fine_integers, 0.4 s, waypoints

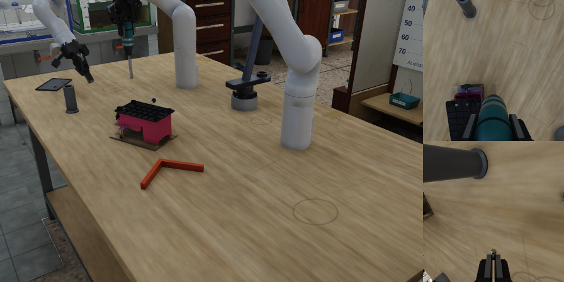R 450 -418 90, -24 59 -77, -6 -80 -59, 2. L 389 -135 316, 0 0 -100, -93 -36 0, 36. Camera 906 1118 586, -50 -74 -46, -83 56 0
45030,-41797,8972,-24851,-217,3247,195,38925,-13512,31577,-25903,17745,34,3634

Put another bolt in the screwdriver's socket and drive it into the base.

43738,-35009,9724,-22137,-6163,1389,94,38938,-13560,31727,-25787,17816,12,2655
